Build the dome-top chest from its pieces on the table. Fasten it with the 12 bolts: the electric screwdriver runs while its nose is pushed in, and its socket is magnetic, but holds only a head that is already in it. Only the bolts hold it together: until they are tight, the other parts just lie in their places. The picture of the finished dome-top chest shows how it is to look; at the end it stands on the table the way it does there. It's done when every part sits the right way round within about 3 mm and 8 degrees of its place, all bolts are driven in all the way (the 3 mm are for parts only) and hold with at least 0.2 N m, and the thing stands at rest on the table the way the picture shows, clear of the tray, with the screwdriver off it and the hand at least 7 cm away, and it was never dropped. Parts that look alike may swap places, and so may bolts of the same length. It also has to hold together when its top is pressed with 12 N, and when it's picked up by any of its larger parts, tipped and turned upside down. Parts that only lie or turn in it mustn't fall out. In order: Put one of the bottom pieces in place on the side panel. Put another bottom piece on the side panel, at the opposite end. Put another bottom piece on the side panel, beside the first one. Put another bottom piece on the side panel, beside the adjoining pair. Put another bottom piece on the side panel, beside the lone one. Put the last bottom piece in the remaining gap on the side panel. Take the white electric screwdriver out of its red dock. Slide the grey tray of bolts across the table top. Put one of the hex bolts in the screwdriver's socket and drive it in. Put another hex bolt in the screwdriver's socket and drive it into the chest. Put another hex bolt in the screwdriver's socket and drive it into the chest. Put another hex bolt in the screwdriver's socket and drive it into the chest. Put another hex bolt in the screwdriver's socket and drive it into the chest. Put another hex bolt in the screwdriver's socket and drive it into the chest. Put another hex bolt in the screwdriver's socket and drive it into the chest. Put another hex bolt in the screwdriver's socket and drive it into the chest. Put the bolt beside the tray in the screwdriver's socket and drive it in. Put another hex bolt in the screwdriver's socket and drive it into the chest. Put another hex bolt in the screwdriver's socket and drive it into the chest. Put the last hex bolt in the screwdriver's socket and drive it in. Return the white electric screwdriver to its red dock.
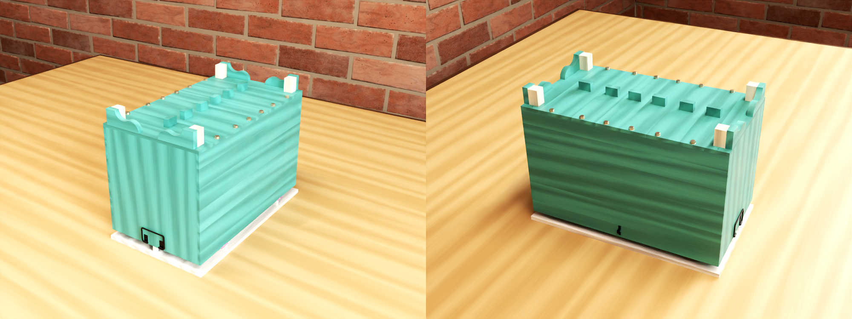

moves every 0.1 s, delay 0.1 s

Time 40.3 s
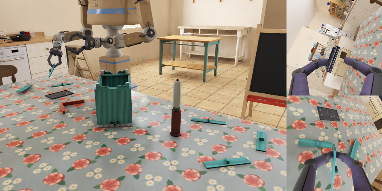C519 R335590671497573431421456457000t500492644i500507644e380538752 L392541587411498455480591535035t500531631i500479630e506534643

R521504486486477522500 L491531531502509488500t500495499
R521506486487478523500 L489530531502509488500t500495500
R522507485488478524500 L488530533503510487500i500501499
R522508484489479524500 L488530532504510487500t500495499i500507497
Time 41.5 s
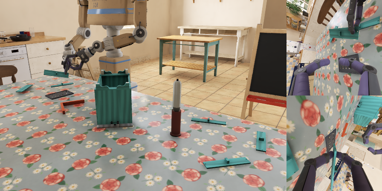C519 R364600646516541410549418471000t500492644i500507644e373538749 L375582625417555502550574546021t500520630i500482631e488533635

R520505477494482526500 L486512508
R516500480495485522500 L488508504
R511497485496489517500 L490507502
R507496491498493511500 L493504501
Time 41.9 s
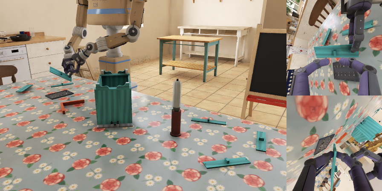C519 R371601637523540411577436491000t500492644i500507644e369536740 L370587627420559507555569546022t500520630i500481631e479531634

L497501502
hold
hold
hold
L501499500
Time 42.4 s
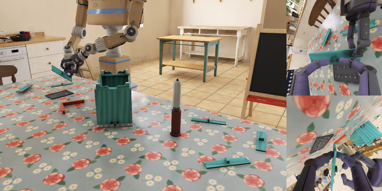C519 R371600636523540411579439493000t500492644i500507644e369536739 L369588627420559507555569546022t500520630i500481631e478531635

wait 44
Ri500479489
Rt500517490
hold
hold
Ri500478489
hold
hold
hold
Ri500478488
hold
hold
hold
hold
hold
Rt500517491
hold
hold
hold
hold
hold
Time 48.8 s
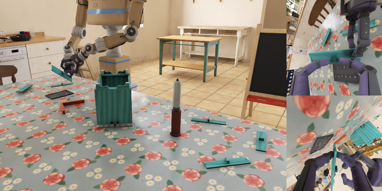C519 R371600636523540411579439493000t500493644i500507644e369536739 L369588627420559507555569546022t500520630i500481631e478531635

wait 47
L499500500501500500500
L496503499503501500500
L494505499504501500500
L495505499504501499500
L495504499504501499500
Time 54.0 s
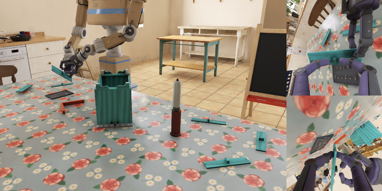C519 R371600636523540411579439493000t500493644i500507644e369536739 L367589627420559510556568548022t500520630i500481631e475530634

L495504499504501499500
L495504499504500500500
L496505499504500500500
L497503499503500500500
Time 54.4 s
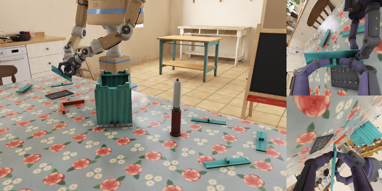C519 R371600636523540411579439493000t500493644i500507644e369536739 L365592626421559514557564551022t500520630i500481631e470528633

L499500500
hold
Lt500497500i500503500
Lt500494500i500505500
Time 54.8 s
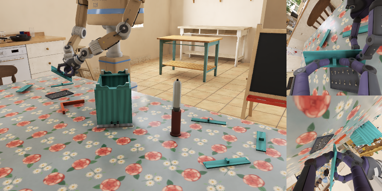C519 R371600636523540411579439493000t500493644i500507644e369536739 L364593626421559516557563553022t500520630i500481631e467527632

Li500505500
Lt500496500i500505500
Lt500498500i500505500
Lt500498500i500505500
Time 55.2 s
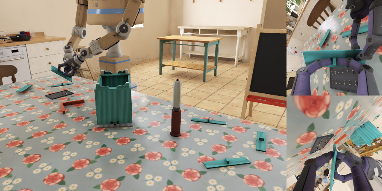C519 R371600636523540411579439493000t500493644i500507644e369536739 L364593626421559515557563553010t500514630i500487631e467527632

Lt500497500i500505500
Lt500496500i500505500
Lt500501500i500502499
Lt500499499i500504497
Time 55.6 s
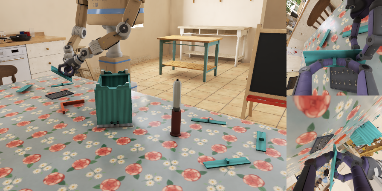C519 R371600636523540411579439493000t500493644i500507644e369536739 L364593626421559515557563553005t500512630i500490631e467527632

Lt500497497i500507495
Lt500496497i500508495
Lt500495497
hold
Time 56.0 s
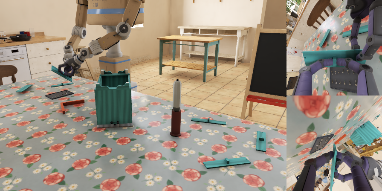C519 R371600636523540411579439493000t500493644i500507644e369536739 L364593626421559515557563553003t500511629i500492630e467527632

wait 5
Rt500510495i500487494
Rt500501500i500499500
Rt500498500i500502500
Rt500496500i500504500
Rt500490500i500509500
Rt500487501i500513501
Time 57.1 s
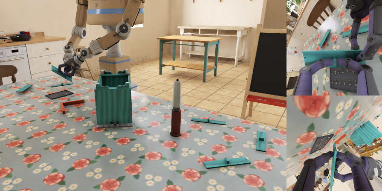C519 R371600636523540411579439493005t500489644i500511645e369536739 L364593626421559515557563553003t500511629i500492630e467527632

Rt500490501i500510501
Rt500495501i500506501
hold
hold
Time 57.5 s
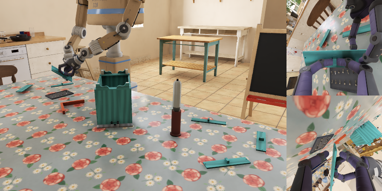C519 R371600636523540411579439493028t500477646i500522646e369536739 L364593626421559515557563553003t500511629i500492630e467527632

Rt500499500
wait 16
R501498501
R500495507 L506495500
R498491516 L511490498
R495487522500502500500 L515486495500496501500
R492485523499505499500 L515482491500491503500
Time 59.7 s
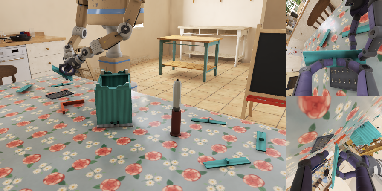C519 R371599639523540412579440493028t500477646i500522646e369537744 L366592625421559515557563553003t500511629i500492630e470528632

R482480522498509498500e512502529 L515479484501487505500
R470475521498513497500 L515477477502485505500
R462472517498516496500 L514477472502484505500
R457470514498517495500 L513477469503484505500
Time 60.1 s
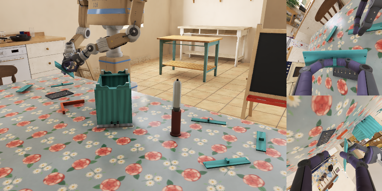C519 R363592648514539409577438485029t500477646i500522646e374537757 L372584619416555503545565562003t500511629i500492630e482532634

R457471511499516494500 L511477468504484505500
R457471510500516493500 L510477467505484504500
R458472509500516492500 L509476468506484502500
R457472508501516491500 L509475467507484501500
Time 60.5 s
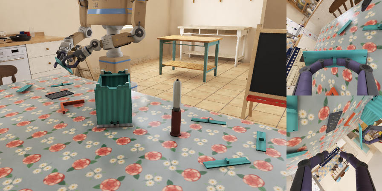C519 R343579653494539408564431467029t500477646i500522646e375537764 L377574604415550485523562575003t500511629i500492630e489533636

R457472506503516491500 L507476467508485500500
R457470505505517490500 L505476466509484498500
R457471504507517489500 L504474467510484496500
R457471502508517489500e482499478 L504474469510484495500
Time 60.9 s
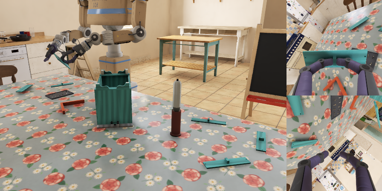C519 R327569655481544412547426452029t500477646i500522646e373537763 L379565591419553474508554584003t500511629i500492630e488532634

R457470501509518490500 L502473469510483494500
R458468499511518489500 L501472468510482492500
R460468497512518489500 L500474472510484491500
R462467496513519490500 L498476476509485492500
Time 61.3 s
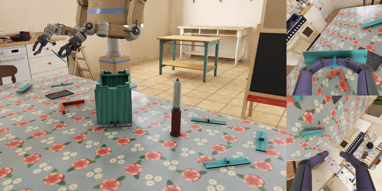C519 R306557656468561428518429432029t500477646i500522646e360534748 L381554576433565464489539591003t500511629i500492630e475527628

R474473495511516492500 L497482484506488493500
R485479494508511495500 L497486491504491495500
R494487495505506497500 L499490496502495497500
hold
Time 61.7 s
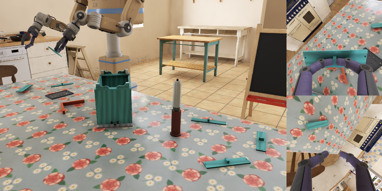C519 R295548654461573444497438422029t500477646i500522646e354529732 L380548570444573461478532592003t500511629i500492630e466522625

R502498501501501500500
hold
hold
R501498500
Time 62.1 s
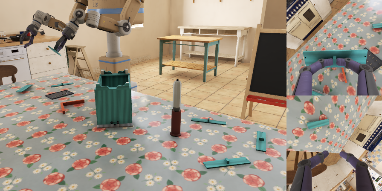C519 R295547654461574445495439421029t500477646i500522646e354529732 L380548570445574461478532592003t500511629i500492630e466522625

hold
B499507496
B498521489
B497536481
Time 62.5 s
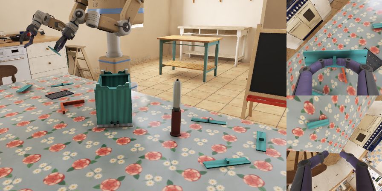C519 R295547654461574445495439421029t500477646i500522646e354529732 L379548570445574461478532592003t500511629i500492630e466522625

B496546476
B496548475
B497541479
B498528487
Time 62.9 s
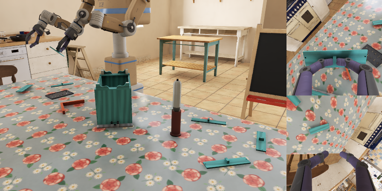C519 R309547652457574448490439421029t500477646i500522646e373529726 L387548562442574465484532593003t500511629i500492630e477522611

B498515493
B497515492
B495527486
B493540480
